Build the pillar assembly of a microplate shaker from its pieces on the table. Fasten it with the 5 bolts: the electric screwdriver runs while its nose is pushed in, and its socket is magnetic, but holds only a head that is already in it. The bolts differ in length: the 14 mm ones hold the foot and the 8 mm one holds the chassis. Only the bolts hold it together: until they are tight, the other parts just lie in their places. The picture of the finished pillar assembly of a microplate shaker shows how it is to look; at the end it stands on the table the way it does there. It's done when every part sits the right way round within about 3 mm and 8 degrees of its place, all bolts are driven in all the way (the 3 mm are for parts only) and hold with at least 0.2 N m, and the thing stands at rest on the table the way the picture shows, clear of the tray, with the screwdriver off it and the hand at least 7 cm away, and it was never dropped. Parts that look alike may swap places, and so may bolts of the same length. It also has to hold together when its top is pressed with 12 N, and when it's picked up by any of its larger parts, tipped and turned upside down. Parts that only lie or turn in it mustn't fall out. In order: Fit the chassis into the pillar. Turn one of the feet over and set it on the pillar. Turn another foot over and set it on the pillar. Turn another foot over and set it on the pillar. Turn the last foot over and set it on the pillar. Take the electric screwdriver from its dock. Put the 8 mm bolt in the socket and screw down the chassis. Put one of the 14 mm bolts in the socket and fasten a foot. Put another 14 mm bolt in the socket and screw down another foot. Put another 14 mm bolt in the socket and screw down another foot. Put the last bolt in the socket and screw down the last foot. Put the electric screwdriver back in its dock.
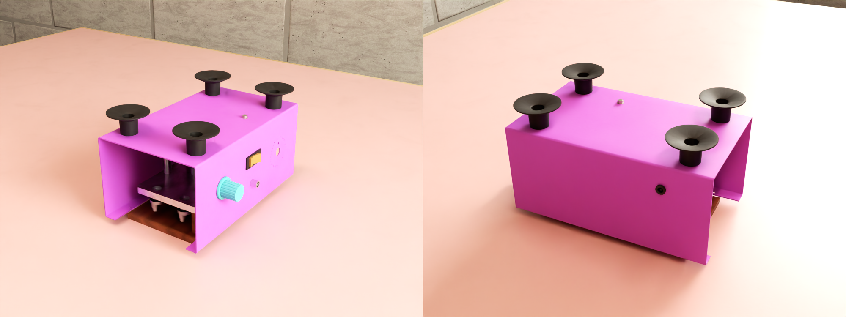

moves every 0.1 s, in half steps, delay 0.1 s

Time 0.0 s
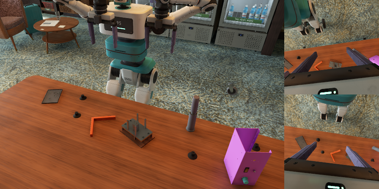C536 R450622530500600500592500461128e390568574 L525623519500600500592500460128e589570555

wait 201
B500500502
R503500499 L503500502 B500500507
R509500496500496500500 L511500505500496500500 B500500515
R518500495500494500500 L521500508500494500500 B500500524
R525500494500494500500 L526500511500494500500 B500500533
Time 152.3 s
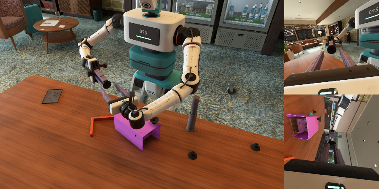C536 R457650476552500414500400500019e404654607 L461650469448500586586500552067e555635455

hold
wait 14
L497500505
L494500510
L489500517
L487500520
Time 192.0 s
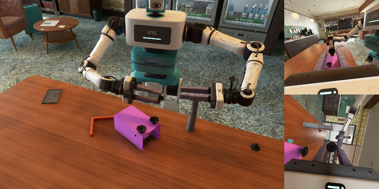C536 R523652450596516477515401494044e420656528 L546642445403511523523497597040e640615496

R430514506520502555500 L589546478498498458500
R430512506520502555500 L591550479498498458500
R430512503519504557500 L594550481498496458504e504478505
R427512499519506557500e501414465 L595546480499496457500
R425514500519506557500 L593546480499496457500e498482499
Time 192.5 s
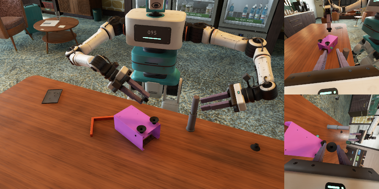C536 R504655451574564482560424478044e410630521 L571655439414547520518491598040e642610499

R423516502519504557500e522434464 L591550479498496458500
R423512502516504557500 L593546480495496459500
R426520505516506557500 L594548481496494457500e500488500
R430518503515506555500 L594544479494492456500
R439526504514506549500 L590546481494492456500
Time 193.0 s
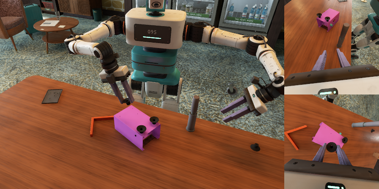C536 R483659451530595492588469464044e416612512 L597667434438577515508488599044e642607499

R456530503510504537500 L592548482495492459503
R474520500505502522500 L592544482495492459500
R487510501503502511500 L593546480493492458500
R494504501501500506500 L592550477491492459495
R500502500 L584556479491492461500e497498498
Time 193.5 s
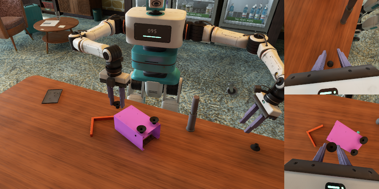C536 R473664452501600499591499460044e423607508 L622680429471595507497492600047e642606499

Re501506498 L571558485492492464500
L554550489494494472500
L533538492496498481500
L515522495
L506510499499500497500
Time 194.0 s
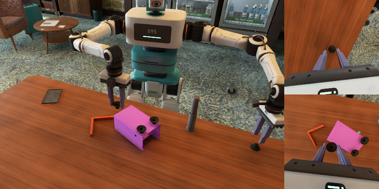C536 R473665452500600500592500460044e423608507 L639694425498600500490500599042e641608498

hold
hold
hold
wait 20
R501508503
R501518506
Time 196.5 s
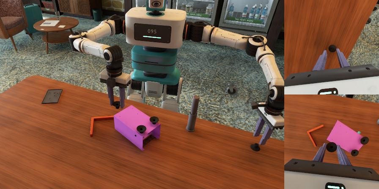C536 R473665452500600500592500460044e423608507 L640695425500600500490500599042e641608498

R505532508
R505546510
R505550510
R505548508
R504540505
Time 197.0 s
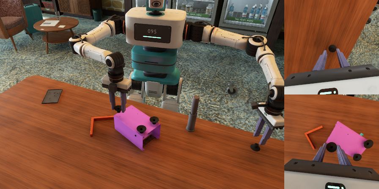C536 R474674454500600500592500460044e422612508 L640695425500600500490500599042e641608498

R503528502
R502516501
R502508501500500500516
hold
hold
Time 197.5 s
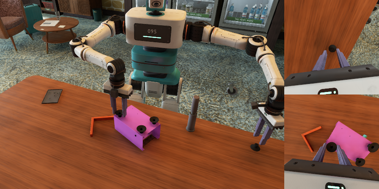C536 R474681455500600500592500460044e422616509 L640695425500600500490500599042e641608498

hold
hold
hold
hold
R500494500
R499484502
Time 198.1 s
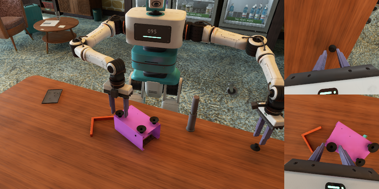C536 R474681455500600500592500460060e422616509 L640695425500600500490500599042e641608498

R499470502
R497458501
R497460501
R499470502
R500484500
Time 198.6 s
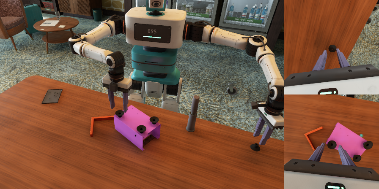C536 R474672455500600500592500460060e422612509 L640695425500600500490500599042e641608498

R500494500
hold
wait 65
L500508500
L503522502
L507536504
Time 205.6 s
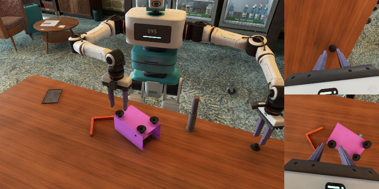C536 R474671455500600500592500460060e422611508 L640695425500600500490500599042e641608497

L507546507
L506546506
L502534504
L502520501
hold
